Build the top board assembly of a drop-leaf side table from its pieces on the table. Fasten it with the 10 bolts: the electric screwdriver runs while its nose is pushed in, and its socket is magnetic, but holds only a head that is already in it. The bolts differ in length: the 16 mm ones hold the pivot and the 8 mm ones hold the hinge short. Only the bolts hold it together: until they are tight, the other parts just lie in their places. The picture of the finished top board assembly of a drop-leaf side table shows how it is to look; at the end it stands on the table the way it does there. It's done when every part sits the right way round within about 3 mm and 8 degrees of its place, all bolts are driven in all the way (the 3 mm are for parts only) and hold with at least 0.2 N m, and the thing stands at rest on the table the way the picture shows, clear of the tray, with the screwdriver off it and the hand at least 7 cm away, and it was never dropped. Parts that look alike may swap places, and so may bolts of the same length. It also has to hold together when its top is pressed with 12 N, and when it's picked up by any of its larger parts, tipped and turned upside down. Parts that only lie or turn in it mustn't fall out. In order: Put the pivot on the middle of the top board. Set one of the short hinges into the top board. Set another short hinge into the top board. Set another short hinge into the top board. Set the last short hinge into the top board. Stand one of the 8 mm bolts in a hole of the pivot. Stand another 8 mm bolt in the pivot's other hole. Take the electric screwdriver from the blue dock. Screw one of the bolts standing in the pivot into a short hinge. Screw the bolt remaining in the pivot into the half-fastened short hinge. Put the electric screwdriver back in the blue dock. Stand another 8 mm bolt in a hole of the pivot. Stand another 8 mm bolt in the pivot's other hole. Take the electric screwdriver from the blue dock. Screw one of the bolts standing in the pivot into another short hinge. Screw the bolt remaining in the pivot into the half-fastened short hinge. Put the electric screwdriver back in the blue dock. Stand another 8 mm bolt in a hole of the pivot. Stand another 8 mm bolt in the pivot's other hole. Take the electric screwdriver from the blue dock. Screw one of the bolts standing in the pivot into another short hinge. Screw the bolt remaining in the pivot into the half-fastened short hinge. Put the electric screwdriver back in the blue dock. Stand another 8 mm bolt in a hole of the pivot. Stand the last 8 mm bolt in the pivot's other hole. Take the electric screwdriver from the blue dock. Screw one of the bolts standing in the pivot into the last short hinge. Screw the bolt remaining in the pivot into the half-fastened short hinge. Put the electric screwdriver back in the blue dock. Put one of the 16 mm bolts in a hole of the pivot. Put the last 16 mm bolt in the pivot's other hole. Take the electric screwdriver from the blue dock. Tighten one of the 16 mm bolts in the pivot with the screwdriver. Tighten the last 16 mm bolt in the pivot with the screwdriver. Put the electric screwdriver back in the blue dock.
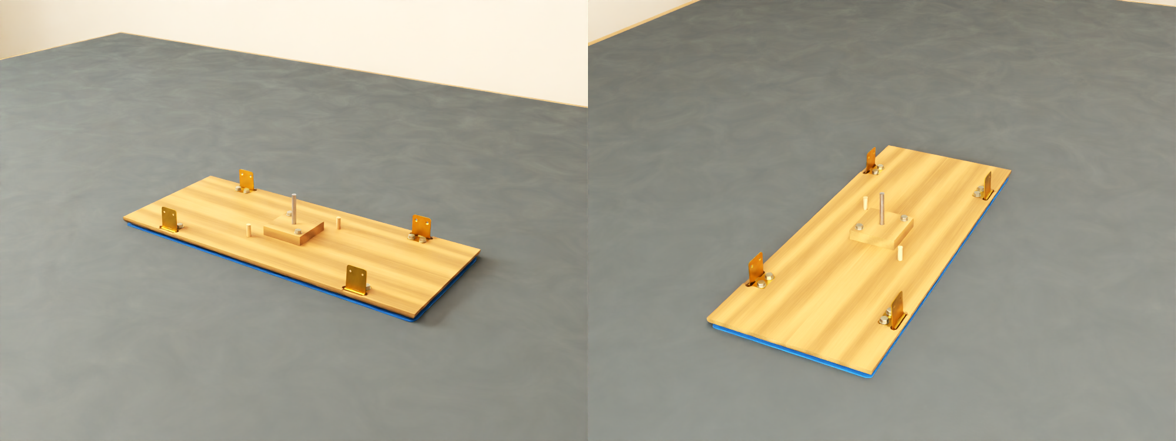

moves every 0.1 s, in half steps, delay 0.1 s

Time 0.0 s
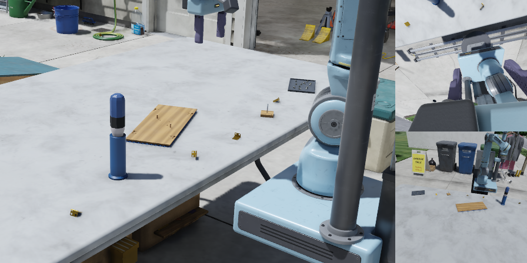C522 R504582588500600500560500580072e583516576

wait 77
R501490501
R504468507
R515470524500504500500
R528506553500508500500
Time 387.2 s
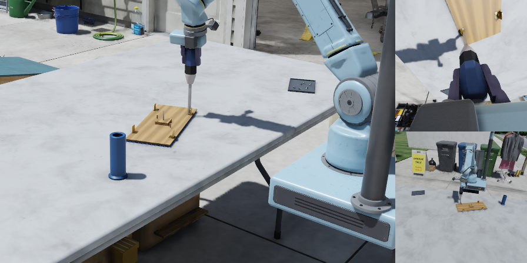C522 R503628706507599515409500542033e558540656

R497500500
R499500499
hold
hold
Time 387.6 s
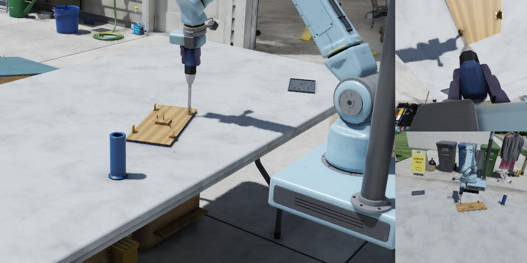C522 R503628706508598516409501542033e558540655

R500500500
hold
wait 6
Re508502512
hold
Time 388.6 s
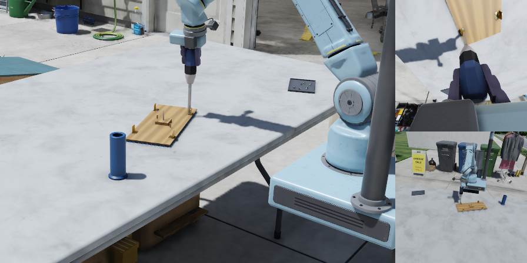C522 R503628706508598516409500542033e558540656

R501504501
R500506500
R500508500
R499508501
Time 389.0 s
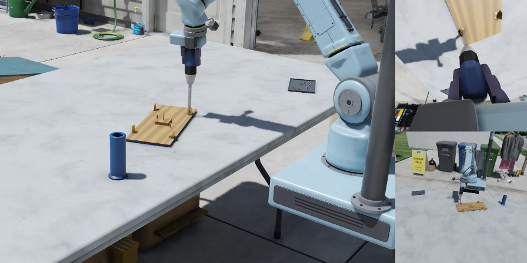C522 R503628706507598516409500542033e559540657

hold
R500508500
R500508500
hold
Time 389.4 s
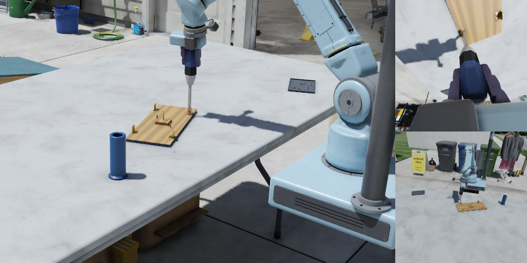C522 R503629706507598516409500542033e559540657

R499508501
R499510501
hold
hold
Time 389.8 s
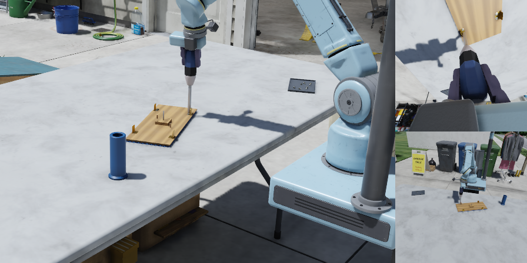C522 R503629706507598516409500542033e558541657

R500508500
hold
hold
R499510501
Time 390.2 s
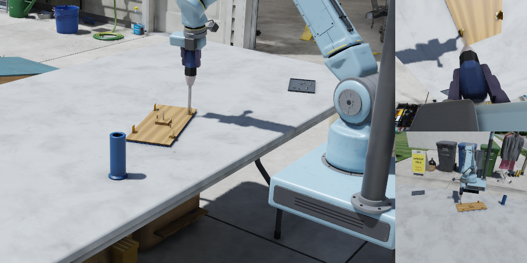C522 R503629706507598516409500542033e559541657

hold
hold
hold
hold
